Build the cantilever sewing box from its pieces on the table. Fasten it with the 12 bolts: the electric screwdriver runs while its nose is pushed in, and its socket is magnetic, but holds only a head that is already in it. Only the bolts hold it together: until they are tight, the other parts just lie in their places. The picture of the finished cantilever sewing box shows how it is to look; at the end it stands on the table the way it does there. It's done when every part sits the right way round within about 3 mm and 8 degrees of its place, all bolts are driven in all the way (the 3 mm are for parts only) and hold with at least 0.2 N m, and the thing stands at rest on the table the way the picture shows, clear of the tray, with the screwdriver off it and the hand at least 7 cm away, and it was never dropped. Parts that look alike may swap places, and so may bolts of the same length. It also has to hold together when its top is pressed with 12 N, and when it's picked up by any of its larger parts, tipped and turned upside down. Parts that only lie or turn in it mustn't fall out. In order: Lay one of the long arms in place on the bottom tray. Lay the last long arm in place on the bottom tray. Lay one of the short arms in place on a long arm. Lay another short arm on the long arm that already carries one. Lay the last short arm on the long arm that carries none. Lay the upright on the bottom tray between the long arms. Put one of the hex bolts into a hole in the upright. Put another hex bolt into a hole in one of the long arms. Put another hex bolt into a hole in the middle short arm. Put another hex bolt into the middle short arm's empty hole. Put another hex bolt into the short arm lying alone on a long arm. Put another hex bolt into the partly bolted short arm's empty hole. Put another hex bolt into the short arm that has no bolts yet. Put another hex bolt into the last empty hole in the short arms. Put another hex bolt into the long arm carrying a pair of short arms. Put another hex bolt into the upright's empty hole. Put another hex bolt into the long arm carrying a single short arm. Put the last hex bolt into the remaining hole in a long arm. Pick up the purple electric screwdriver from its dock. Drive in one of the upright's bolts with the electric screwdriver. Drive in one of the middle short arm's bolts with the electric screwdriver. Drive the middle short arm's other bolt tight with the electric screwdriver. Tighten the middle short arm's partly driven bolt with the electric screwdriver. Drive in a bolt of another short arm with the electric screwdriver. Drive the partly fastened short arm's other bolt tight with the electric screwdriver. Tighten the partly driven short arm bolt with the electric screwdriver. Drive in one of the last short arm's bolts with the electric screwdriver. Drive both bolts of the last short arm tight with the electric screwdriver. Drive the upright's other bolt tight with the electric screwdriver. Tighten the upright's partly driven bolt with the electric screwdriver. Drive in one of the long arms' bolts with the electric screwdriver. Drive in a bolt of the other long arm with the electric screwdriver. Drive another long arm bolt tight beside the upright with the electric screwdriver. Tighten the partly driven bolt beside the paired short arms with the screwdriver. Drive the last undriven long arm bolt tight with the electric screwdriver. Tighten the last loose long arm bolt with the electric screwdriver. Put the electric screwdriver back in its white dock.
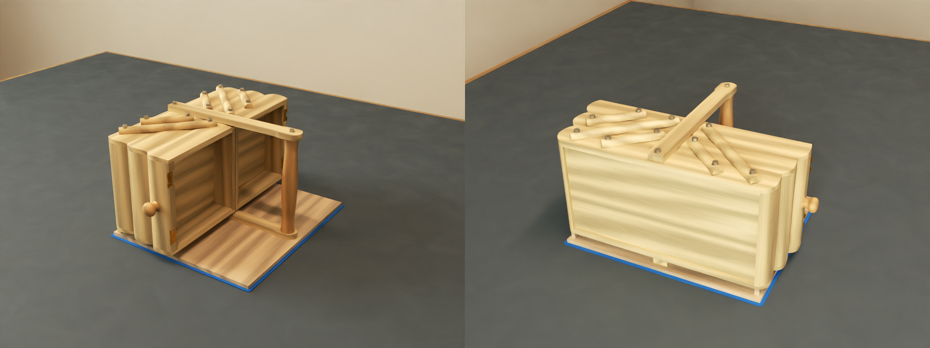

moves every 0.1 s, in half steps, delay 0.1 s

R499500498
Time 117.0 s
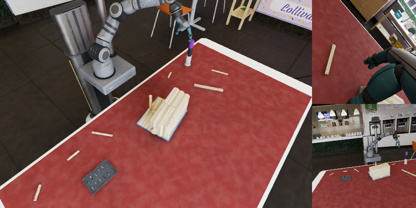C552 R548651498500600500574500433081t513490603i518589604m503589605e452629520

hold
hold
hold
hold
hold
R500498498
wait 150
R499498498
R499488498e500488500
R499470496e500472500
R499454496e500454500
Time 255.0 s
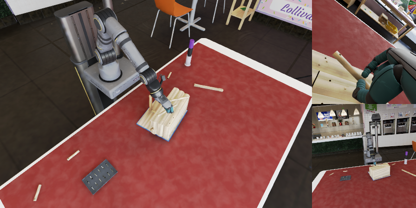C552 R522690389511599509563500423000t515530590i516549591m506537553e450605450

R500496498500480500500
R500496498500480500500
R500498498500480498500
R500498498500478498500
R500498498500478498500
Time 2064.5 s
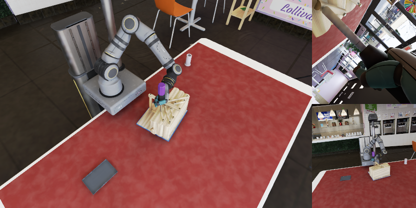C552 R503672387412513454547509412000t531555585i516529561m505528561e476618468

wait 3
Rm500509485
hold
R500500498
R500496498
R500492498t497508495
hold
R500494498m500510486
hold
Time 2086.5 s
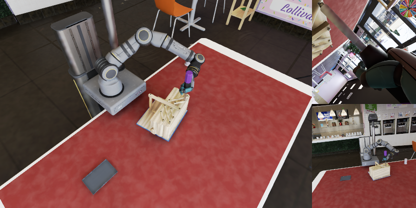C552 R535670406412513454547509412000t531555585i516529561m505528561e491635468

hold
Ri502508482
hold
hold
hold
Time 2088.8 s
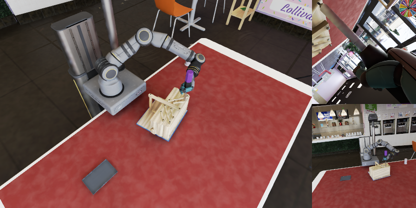C552 R536669406412511454547508412000t531555586i516529561m504528560e492636468

hold
R499498494i501508481m501510486
R501498496
hold
R502498499
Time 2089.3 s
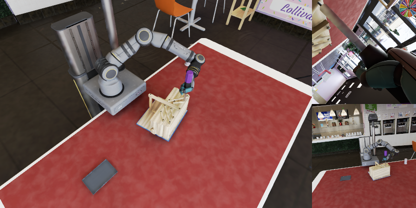C552 R535670405412511454547509412000t531555585i516529561m505528560e492636468

Rt497507496
R500498500
hold
hold
hold
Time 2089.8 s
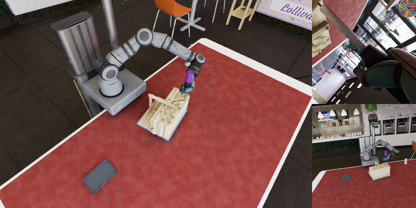C552 R536670406412511454547509412000t531555585i516529561m505528560e492636468

hold
hold
Rt497507496
hold
Rm500510486
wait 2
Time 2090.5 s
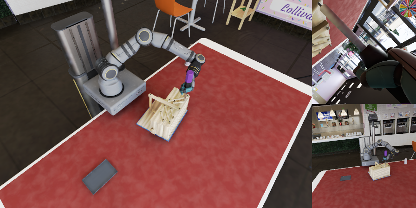C552 R536670406412511454547509412000t530555586i516529561m505528560e492636468

hold
Rt498506496i502508482
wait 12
Rm499510486
hold
hold
hold
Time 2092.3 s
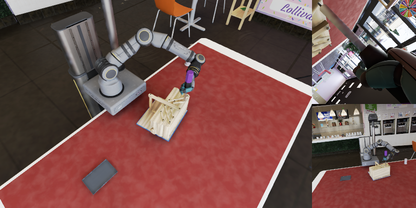C552 R536670406412511454547509412000t531555585i516529561m504528560e492636468

hold
Rm500510486
hold
Rm501510486
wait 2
R499498498
hold
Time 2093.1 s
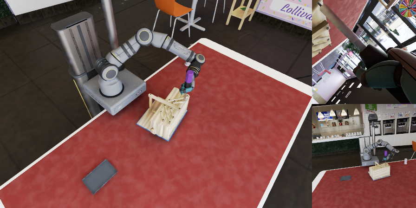C552 R536670406412511454547509412000t531555585i516529561m505528560e492636468

hold
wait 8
Ri502508481
hold
hold
Rm500510487
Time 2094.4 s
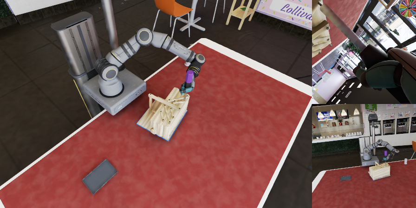C552 R536670406412511454547508412000t531555585i516529561m505528560e492636468

hold
R498498500
hold
R498500500
hold
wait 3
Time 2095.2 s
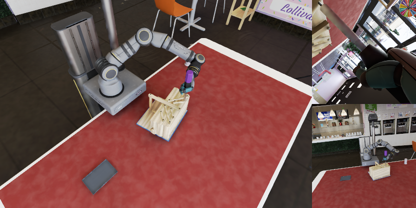C552 R535670406412512454547508412000t531555585i516529561m505528561e492636468

Ri501508481
hold
hold
hold
hold
hold
hold
hold
hold
hold
hold
Rm500509486
hold
hold
hold
hold
hold
hold
Ri502508482
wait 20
Rm500510487
hold
hold
hold
hold
hold
hold
hold
R501498496
R502498499
hold
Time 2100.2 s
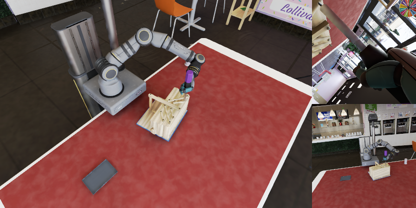C552 R536670406412512454547508412000t531555585i516529561m505528561e492636468

R500498502
R496498501
hold
R495498497
hold
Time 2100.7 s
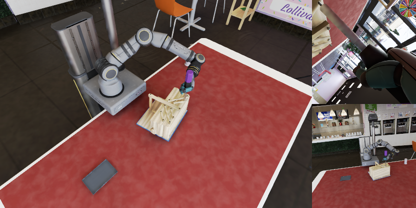C552 R536670406412511454547508412000t531555585i516529561m505528561e492636468

R497498495
R499498494
Ri501508481
R501498496
R502498499m500509486
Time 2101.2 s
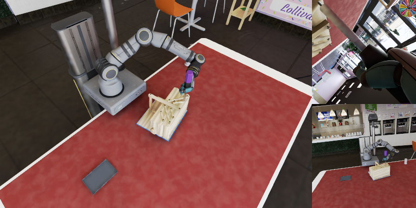C552 R535670405412511454547508412000t531555585i516529561m505528561e492635468

hold
R502498500
hold
R498498500
hold
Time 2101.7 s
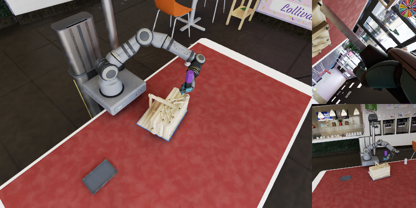C552 R536670406412511454547508412000t531555585i516529561m505528560e492636468

hold
hold
hold
hold
hold
hold
hold
hold
hold
hold
Ri502508482
hold
hold
hold
hold
hold
hold
hold
hold
hold
Rt498507496
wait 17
Rm501510487
hold
hold
Ri501508481
hold
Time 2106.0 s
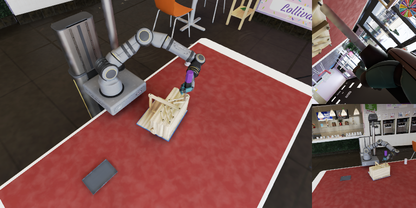C552 R536670406412511454547509412000t531555586i516529561m505528561e492636468

hold
hold
Rm500510486
hold
hold
hold
hold
Rm499510486
hold
Rt497507495
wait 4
Rm501510486
hold
Rt497506497
Ri502508482
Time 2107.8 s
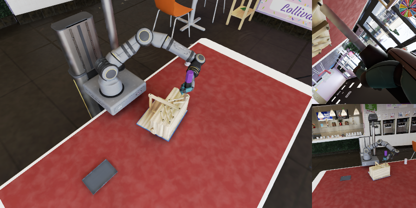C552 R536670406412511454547508412000t530555586i516529561m505528561e492636468

hold
hold
hold
hold
hold
Rt498506496
hold
hold
hold
Rm500509486
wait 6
Rm499510486
hold
hold
hold
hold
hold
Rm500510486
hold
Ri502508481m501510486
Rt498507496
hold
hold
R496498499
hold
R496500499
hold
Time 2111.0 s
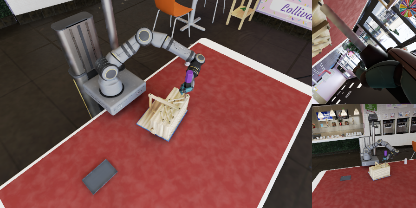C552 R535670406412511454547509412000t531555586i517529561m505528560e491635468

hold
R497498497
hold
hold
hold
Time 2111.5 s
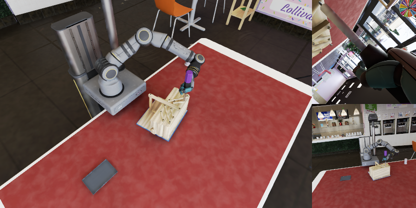C552 R535670406412511454547508412000t531555586i517529561m505528560e491635468

Ri501508482
hold
R500498498m499510486
hold
R500498498
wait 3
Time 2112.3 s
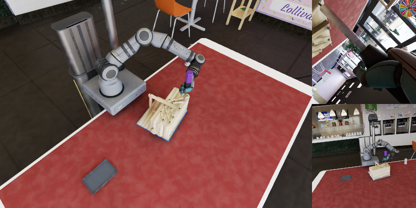C552 R535670406412511454547509412000t531555586i516529561m505528560e491636468

hold
Rm500510486
hold
Rm501510486
hold
hold
hold
hold
hold
Rt497506496
hold
hold
hold
hold
hold
Rm500510486
hold
Ri502508481
hold
hold
hold
hold
hold
Rm499510486
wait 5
Rm500510486
hold
Rm501510486
Rt498507496
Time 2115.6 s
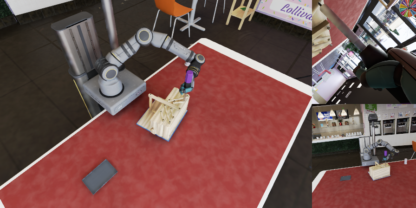C552 R535670406412511454547508412000t531555585i516529561m504528560e491636468

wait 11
Ri501508482
hold
Rm500510486
hold
hold
hold
hold
hold
Rt497507496
Rm499510487
R500500498
R500502498
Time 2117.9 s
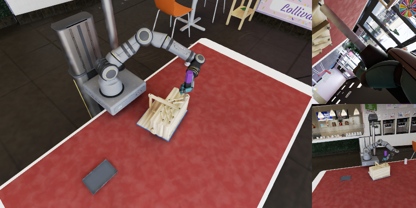C552 R535670406412511454547508412000t531555586i516529561m504528561e491636468

R499506498
hold
R499508498
R499508498m501509486
R499508498
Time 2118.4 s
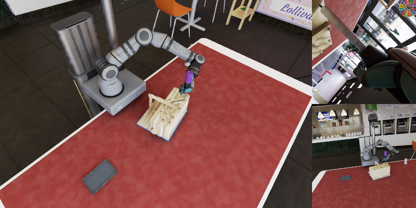C552 R535670405412512454547508412000t530555586i516529561m504528561e492636468

Ri502508481
hold
hold
hold
hold
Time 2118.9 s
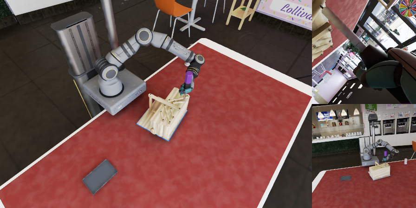C552 R535671405412513454547508412000t530555586i516529561m505528560e492636468

hold
hold
hold
hold
hold
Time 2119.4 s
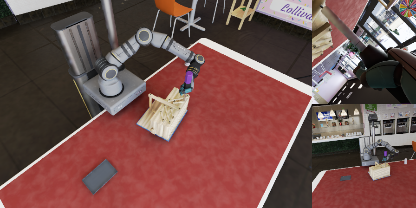C552 R535671405412513454547508412000t530555586i516529561m505528560e492636468

hold
hold
R500500498
R500496498
hold
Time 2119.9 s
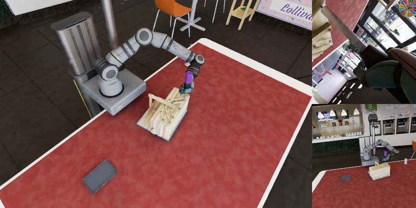C552 R535671405412512454547508412000t530555586i516529561m505528560e492636468

Ri503508482
hold
R499500498
hold
Rt498507495
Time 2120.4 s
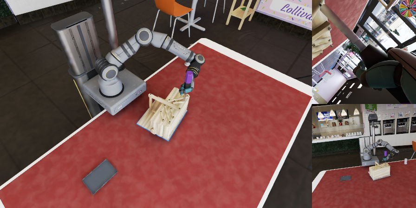C552 R535670405412512454547509412000t531555586i517529561m505528560e492636468

R500500498
Ri502508482
hold
hold
hold
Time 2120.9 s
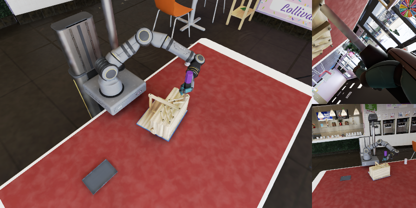C552 R535670405412512454547509412000t531555585i517529561m505528560e492636468

Rt498506496
hold
Ri501508482
Rm500510487
Rt497506497
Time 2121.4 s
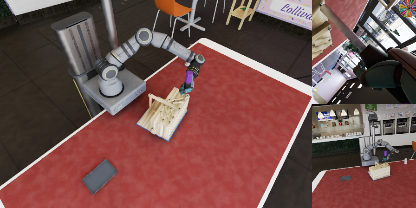C552 R535670405412512454547509412000t531555585i516529561m505528560e492636468

hold
hold
hold
hold
hold
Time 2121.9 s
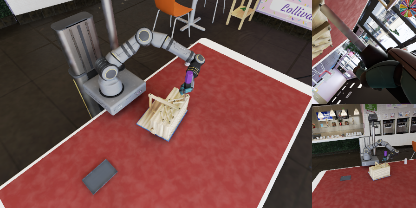C552 R535670405412512454547509412000t531555585i516529561m505528561e492636468

hold
hold
hold
hold
hold
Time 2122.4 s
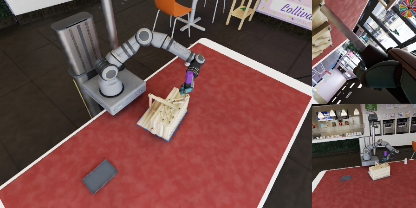C552 R535670405412512454547509412000t531555585i516529561m505528561e492636468

hold
hold
hold
hold
hold
hold
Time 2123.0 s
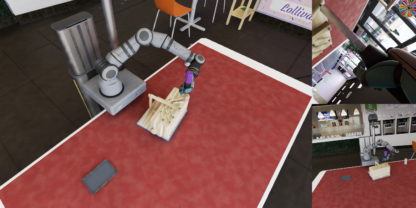C552 R535670405412512454547509412000t531555585i516529561m505528561e492636468

hold
hold
hold
hold
hold
Rt497507496
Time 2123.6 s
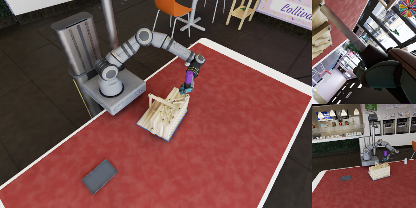C552 R535670405412512454547509412000t531555585i516529561m505528561e492636468

hold
Rm500509486
Ri502508481
hold
hold
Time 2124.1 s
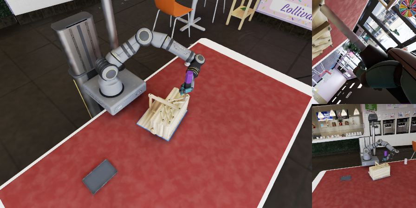C552 R535670405412512454547508412000t530555586i516529561m504528560e492636468

hold
hold
hold
hold
hold
hold
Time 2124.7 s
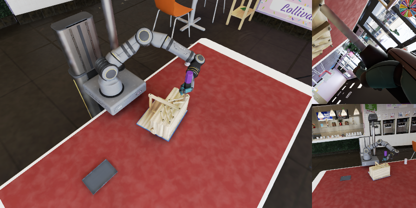C552 R535670405412512454547509412000t530555586i516529561m504528560e492636468

hold
hold
hold
hold
Rt498507496
hold
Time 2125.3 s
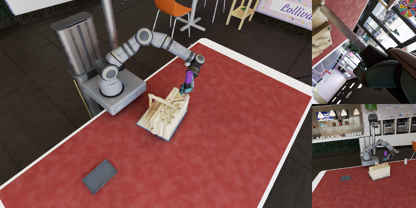C552 R535670405412512454547509412000t530555586i516529561m504528560e492636468

hold
hold
hold
Rm501510486
R499504498
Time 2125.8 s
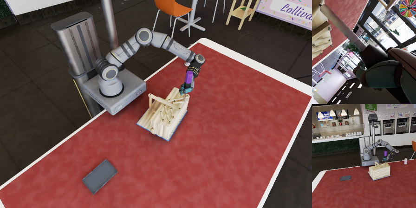C552 R535670405412512454547509412000t531555586i516529561m504528560e492636468

R499506498
R499508498
hold
R499506498
Rt498507495
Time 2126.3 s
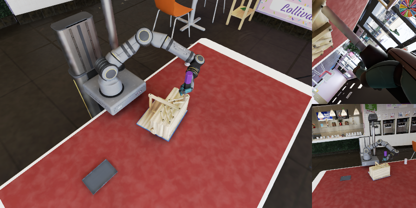C552 R535671405412512454547508412000t531555586i516529561m505528560e492636468

hold
hold
R499502498
Rm500510487
hold
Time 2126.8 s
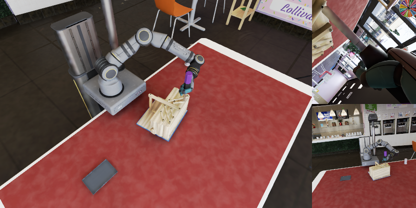C552 R535671405412513454547508412000t531555585i516529561m505528560e492636468

hold
hold
hold
hold
Ri502508482
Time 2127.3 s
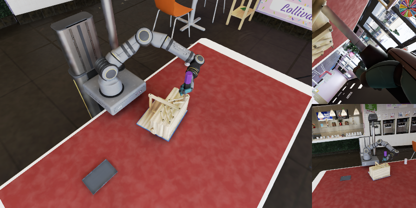C552 R535671405412513454547508412000t531555585i516529561m505528561e492636468

hold
hold
hold
hold
hold
